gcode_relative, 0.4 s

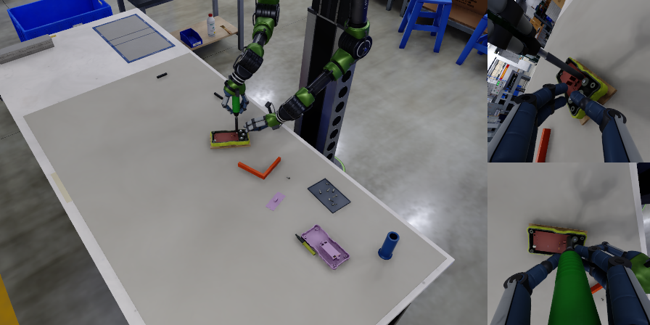R 457 19 914, -2 1 -100, -95 32 2, 19, tips 0 -18 145, 12 17 145, -12 19 146. L 427 71 828, 77 -51 -37, -55 -24 -80, 4, tips 0 11 145, 12 -10 147, -12 -10 147. Base. Camera 1236 1101 1995, -42 -55 -73, -80 61 0

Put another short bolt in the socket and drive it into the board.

T1 G91 G1 X0.8 Y0.6 Z-5.0 A0.0 B0.0 C0.0 S4.5
T2 G91 G1 X0.0 Y0.0 Z0.0 A0.0 B0.0 C0.0 S4.1
